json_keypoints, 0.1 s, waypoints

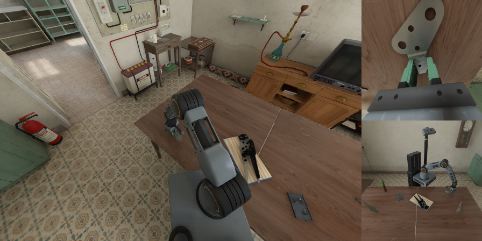R 515 152 14, -1 -1 -100, -75 66 0, 25. Base. Camera 15 156 779, 61 -8 -78, -13 -99 0
{"arm": {"points": [516.4, 153.2, 133.9, 531.9, 137.1, 13.8, 498.0, 166.8, 13.9]}, "base": [0.0, 0.0, 0.000]}

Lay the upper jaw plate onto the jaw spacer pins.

{"arm": {"points": [516.1, 150.4, 167.9, 522.3, 142.5, 47.9, 507.3, 155.7, 47.9]}, "base": [0.0, 0.0, 0.001]}
